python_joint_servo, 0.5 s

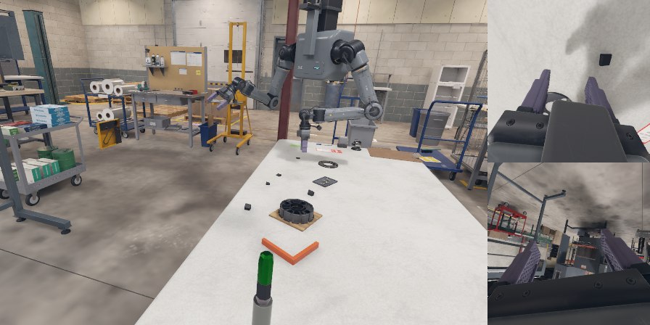R joints 4 15 -8 114 4 -64 -9, 592 -279 322, 81 -9 -58, -14 93 -35, 94. L joints -21 25 -38 120 -19 -90 24, 192 127 83, 3 9 -100, -63 -77 -9, 56. Torso joints 558. Base. Camera 1391 1196 549, -54 -77 -34, -82 57 4
right.servo_j([0.066, 0.264, -0.139, 1.995, 0.075, -1.111, -0.152])
right.gripper.move(0.094)
left.servo_j([-0.374, 0.439, -0.668, 2.092, -0.338, -1.575, 0.423])
left.gripper.move(0.056)
torso.move(0.558)
base.move(0.000, 0.000, 0.000)

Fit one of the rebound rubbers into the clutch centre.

right.servo_j([0.067, 0.264, -0.139, 1.994, 0.075, -1.110, -0.152])
left.servo_j([-0.344, 0.449, -0.852, 2.091, -0.229, -1.537, 0.686])
